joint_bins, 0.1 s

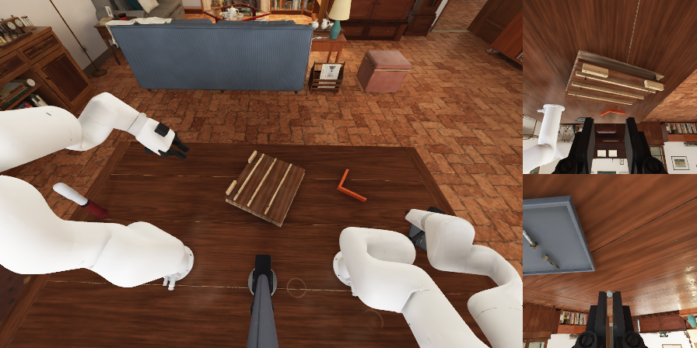R joints -5 -61 -98 167 -111 27 35, 236 -612 71, 48 -34 -81, 61 79 3, 5. L joints 24 -20 -42 134 26 74 65, 414 328 250, 0 -64 -77, 100 0 0, 30. Camera -87 2 799, 59 2 -81, 3 -100 0

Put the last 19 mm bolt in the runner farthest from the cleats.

150 138 152 124 163 150 151 7 128 128 128 128 128 128 128 85
